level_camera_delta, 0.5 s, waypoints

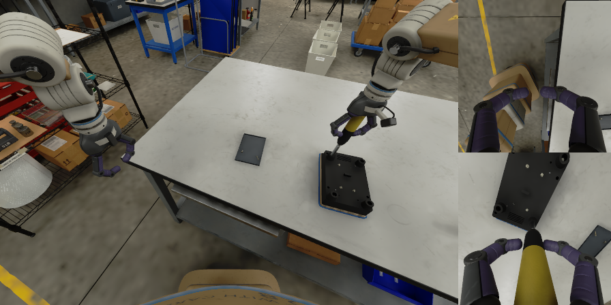R 359 413 410, -4 100 2, -99 -4 -10, 30, tips 0 -27 130, 0 20 131. L -290 416 298, 0 100 0, 37 0 93, 17, tips 0 17 130, 0 -16 131. Base. Head 0 50. Camera 567, 0 77 64, 100 0 0

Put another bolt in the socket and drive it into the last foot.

R500503500500500500479t500522489i500471479 L500500500500500500501t500500500i500500500
